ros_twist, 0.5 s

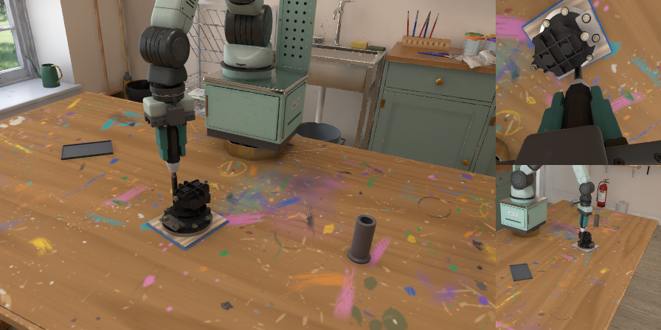R 431 -4 168, 0 1 -100, 83 -56 -1, 30. Camera 1057 463 545, -80 -37 -47, -43 90 3

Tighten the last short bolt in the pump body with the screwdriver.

twist: {linear: {x: -0.027, y: 0.005, z: -0.001}, angular: {x: 0.00, y: 0.00, z: 0.23}}
gripper: {position: 0.000}
